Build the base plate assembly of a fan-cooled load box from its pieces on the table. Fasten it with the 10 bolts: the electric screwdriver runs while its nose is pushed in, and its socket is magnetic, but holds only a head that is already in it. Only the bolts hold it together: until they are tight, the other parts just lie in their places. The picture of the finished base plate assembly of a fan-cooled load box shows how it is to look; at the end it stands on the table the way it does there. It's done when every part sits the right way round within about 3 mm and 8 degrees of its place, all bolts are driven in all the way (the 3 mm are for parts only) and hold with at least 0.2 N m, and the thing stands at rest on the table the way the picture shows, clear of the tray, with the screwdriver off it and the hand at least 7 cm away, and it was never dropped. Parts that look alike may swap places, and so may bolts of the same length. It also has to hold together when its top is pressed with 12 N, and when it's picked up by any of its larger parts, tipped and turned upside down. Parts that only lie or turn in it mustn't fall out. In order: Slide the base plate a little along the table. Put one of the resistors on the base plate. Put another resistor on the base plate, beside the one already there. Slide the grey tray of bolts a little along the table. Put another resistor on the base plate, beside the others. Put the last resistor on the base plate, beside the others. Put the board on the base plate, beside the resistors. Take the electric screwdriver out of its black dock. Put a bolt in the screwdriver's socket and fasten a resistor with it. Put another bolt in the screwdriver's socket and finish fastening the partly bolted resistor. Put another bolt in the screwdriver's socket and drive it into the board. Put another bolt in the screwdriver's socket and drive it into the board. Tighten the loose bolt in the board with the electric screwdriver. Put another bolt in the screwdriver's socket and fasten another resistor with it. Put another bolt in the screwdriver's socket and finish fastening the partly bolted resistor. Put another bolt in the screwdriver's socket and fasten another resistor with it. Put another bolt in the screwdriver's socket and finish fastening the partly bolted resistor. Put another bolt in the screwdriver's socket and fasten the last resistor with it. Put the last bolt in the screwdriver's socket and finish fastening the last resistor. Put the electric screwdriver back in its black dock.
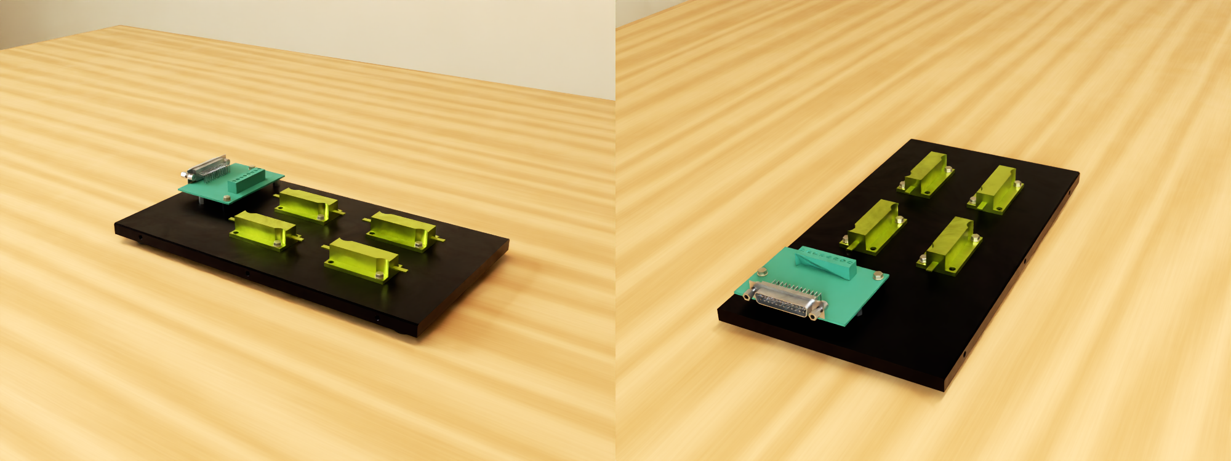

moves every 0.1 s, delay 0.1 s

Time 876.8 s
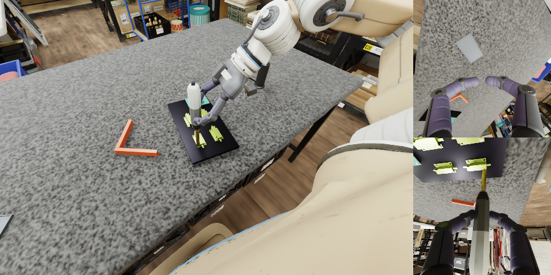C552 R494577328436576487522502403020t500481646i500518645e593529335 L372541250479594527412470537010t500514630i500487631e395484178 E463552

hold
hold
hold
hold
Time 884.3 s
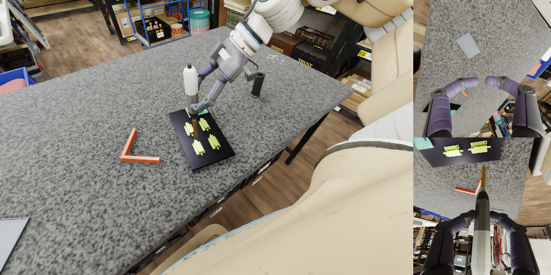C552 R493567330436576487522501402020t500482646i500518645e589530338 L371537251479594527412470537010t500514630i500487631e394486181 E463552

R500470499e495479503 L501471499e492464500
R500475499i500455470 L501475499e490466499
R500481499e495489503 L500482499e489472499
R500487499 L500488499e489479499
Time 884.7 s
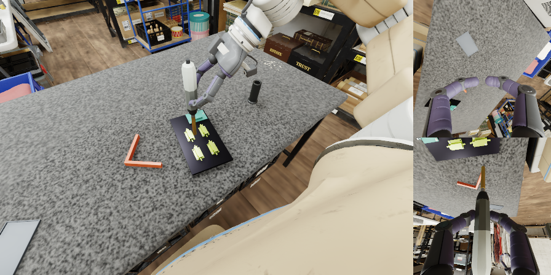C552 R492566331436576487522501402020t500482646i500519645e587531339 L370536252479594527412470537010t500514630i500487631e394484182 E463552

Re495503503 L500495499e490487499
Le494494500
Re497505501
Rt500533481 Le498498501
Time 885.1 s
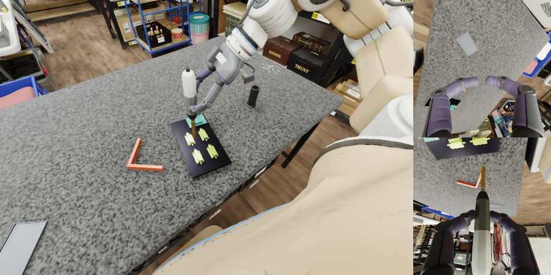C552 R492570332436576487522501402020t500482646i500519645e585537340 L370540253479594527412470537010t500514630i500487631e392486182 E463552

Re498503501
Le498496501
Re498504501
hold
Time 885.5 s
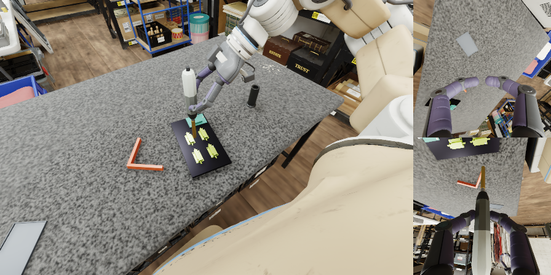C552 R492570332436576487522501402020t500482646i500519645e585537340 L370540252479594527412470537010t500514630i500487631e392486182 E463552

R504499501500502500500
R506496506500503501500
R512499512500506500500e514496493
R517500519500510500500
